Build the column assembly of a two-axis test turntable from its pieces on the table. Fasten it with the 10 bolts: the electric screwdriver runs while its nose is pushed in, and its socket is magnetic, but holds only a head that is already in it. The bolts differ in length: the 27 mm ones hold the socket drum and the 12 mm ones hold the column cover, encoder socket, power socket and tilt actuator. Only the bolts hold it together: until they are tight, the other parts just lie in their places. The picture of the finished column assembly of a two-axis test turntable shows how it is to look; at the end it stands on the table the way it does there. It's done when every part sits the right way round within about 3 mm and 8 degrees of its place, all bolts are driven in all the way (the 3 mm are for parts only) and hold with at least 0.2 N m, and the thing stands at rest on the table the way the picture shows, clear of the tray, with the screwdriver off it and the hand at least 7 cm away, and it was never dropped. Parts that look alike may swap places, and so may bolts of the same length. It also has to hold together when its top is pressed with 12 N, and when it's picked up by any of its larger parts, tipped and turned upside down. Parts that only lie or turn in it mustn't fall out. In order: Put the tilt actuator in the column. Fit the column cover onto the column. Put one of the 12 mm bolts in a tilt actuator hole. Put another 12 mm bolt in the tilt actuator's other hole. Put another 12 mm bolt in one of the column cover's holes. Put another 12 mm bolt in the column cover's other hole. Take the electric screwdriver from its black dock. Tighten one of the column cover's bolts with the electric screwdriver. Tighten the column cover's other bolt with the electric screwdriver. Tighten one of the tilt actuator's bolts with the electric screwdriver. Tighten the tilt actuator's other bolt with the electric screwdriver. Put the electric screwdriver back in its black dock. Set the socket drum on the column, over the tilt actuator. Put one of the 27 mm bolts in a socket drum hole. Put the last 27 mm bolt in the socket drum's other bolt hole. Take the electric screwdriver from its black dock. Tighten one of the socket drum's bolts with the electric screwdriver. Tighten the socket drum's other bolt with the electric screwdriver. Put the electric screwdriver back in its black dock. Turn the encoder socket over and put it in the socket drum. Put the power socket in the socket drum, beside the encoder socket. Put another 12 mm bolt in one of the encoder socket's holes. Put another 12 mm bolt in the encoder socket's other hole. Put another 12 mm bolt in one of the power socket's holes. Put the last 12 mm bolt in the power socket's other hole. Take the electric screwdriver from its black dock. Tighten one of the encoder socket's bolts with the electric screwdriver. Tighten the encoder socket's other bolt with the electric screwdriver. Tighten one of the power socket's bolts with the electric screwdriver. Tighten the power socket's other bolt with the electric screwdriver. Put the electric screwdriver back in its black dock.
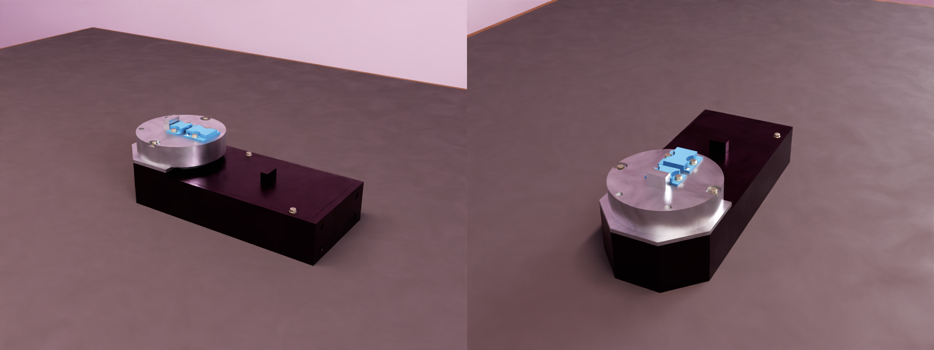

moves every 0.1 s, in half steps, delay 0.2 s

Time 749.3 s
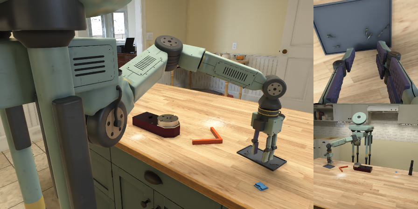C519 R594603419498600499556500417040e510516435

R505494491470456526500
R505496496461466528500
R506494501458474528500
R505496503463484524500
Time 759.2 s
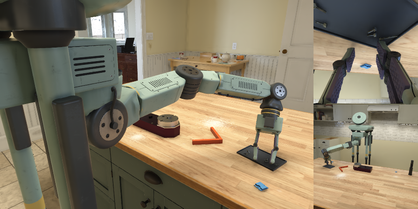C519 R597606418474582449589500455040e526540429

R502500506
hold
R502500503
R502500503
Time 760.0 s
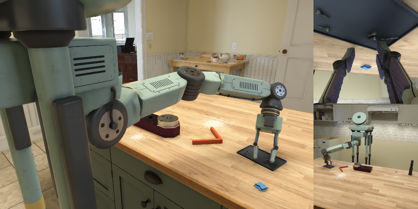C519 R598606420474582449589500455040e527541428

R502500503
R502500506
hold
R502500503
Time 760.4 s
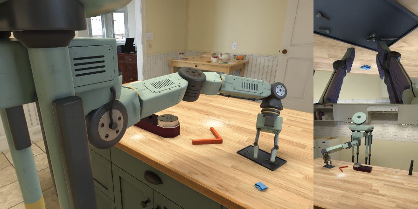C519 R598606421474582449589500455040e528541427

R502500503
R504500505
hold
R502500503
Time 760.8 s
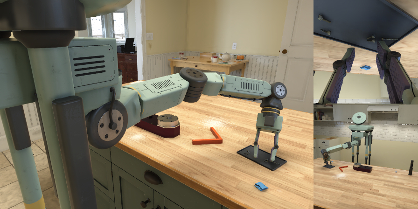C519 R599606422474582449589500455040e529542426

R501500504
R501500504
R502500503
R501498502
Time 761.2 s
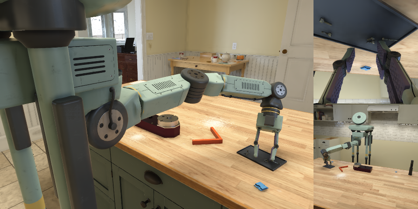C519 R599606423474582449589500455040e530542426

R499496498
R499492498
R500486500
R500486500
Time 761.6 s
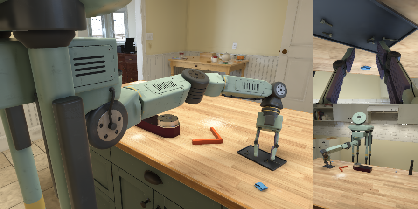C519 R599606423474582449589500455040e530542425

hold
hold
hold
hold
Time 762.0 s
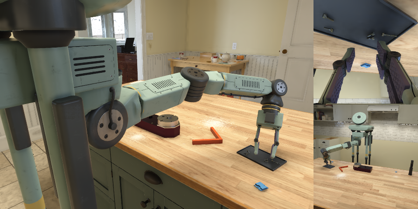C519 R599603423474582449589500455040e530541426

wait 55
R500498500
R500490500503492498500
R503486500506482498500
R503486500510472497500
R506492501515462496500
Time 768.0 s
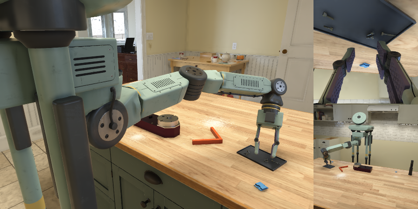C519 R599602423477583449591500458040e529540427

R507494499519452495500
R509496498522444495500e441438529
R512496499526440497500
R512496499526440500500
